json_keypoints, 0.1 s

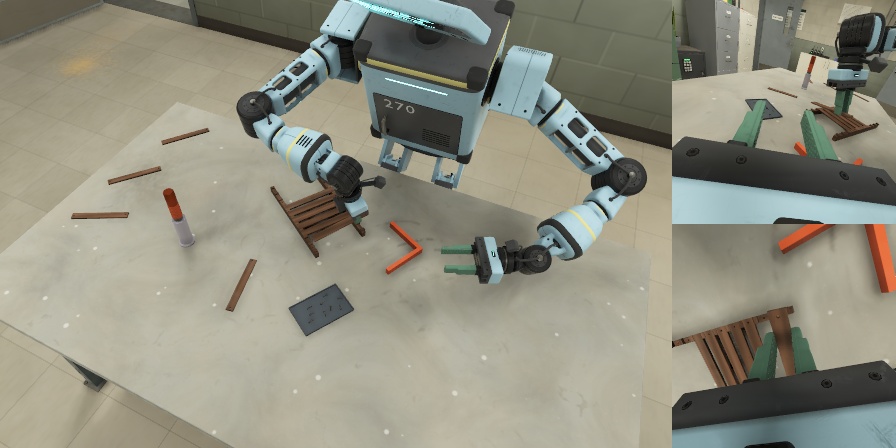R 390 -59 101, -25 6 -97, 62 78 -11, 20. L 477 227 166, 42 -91 0, -91 -42 0, 46. Base. Camera 1219 277 1118, -58 -28 -76, -43 90 0
{"right": {"points": [419.8, -65.6, 216.6, 378.0, -74.0, 102.7, 402.7, -43.0, 98.3]}, "left": {"points": [426.3, 336.1, 166.3, 447.2, 213.5, 166.1, 506.9, 241.3, 166.3]}, "base": [0.0, 0.0, 0.000]}

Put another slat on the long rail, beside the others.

{"right": {"points": [394.8, -71.5, 198.0, 369.4, -93.8, 82.4, 380.8, -77.9, 78.5]}, "left": {"points": [423.8, 341.2, 165.6, 444.8, 218.6, 165.5, 504.5, 246.5, 165.7]}}
